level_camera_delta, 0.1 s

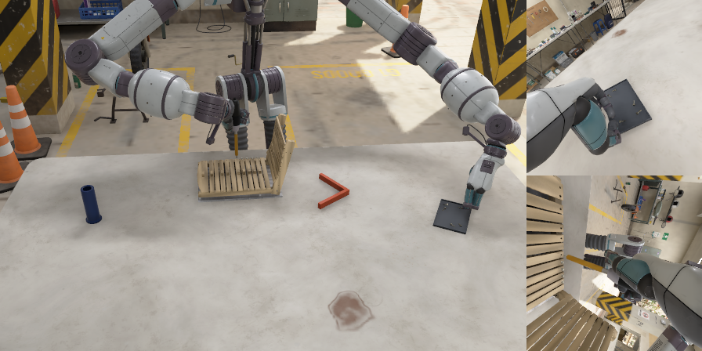R -30 792 1565, 84 43 33, -42 14 90, 0, tips 86 117 98, 31 58 101, 7 49 87. L 641 941 1292, -7 99 10, 42 -7 91, 0, tips 24 -44 133, 27 -73 135, 9 -54 93. Base. Camera 966, 0 54 84, 100 0 0

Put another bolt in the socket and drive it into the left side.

R500500500500500501500t497501501i500499495m501502494 L500500500500500500501t500500500i500500500m500500499 B500500500
